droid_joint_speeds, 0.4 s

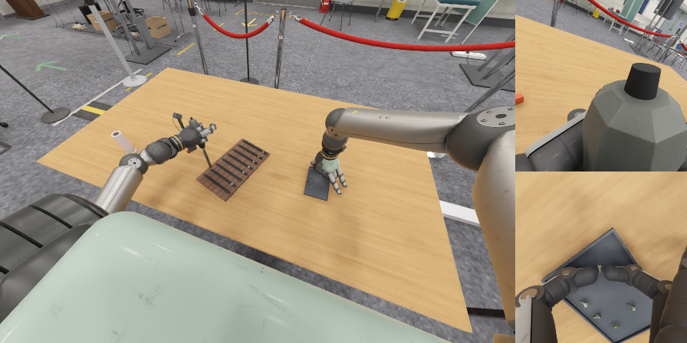R joints 95 6 -126 70 -61 10 -83, 615 -91 4, 8 -11 -99, -50 -86 5, 5, tips 0 -13 129, 23 96 135, 0 10 130, -23 101 130. L joints -18 37 23 111 -31 -1 151, 585 401 156, 94 -31 -16, -24 -91 32, 0, tips 0 3 139, 23 33 49, 0 17 75, -23 33 49. Torso joints 680. Base. Head 20 55. Camera 122 27 636, 54 20 -82, 35 -94 0

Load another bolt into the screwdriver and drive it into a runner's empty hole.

[0.00, 0.00, 0.00, 0.00, 0.00, 0.00, 0.00, 0.95, 0.000, 0.000, 0.000, 0.000, 0.000, 0.000, 0.000, 0.000, 0.000, 0.000, 0.000, 0.000, 0.00, -0.02, -0.02, -0.05, 0.01, 0.04, -0.05, 1.00, 0.000, 0.000, 0.000, 0.000, 0.000, 0.000, 0.000, 0.000, 0.000, 0.000, 0.000, 0.000, 0.000, 0.000, 0.000, 0.000, 0.00, 0.00]
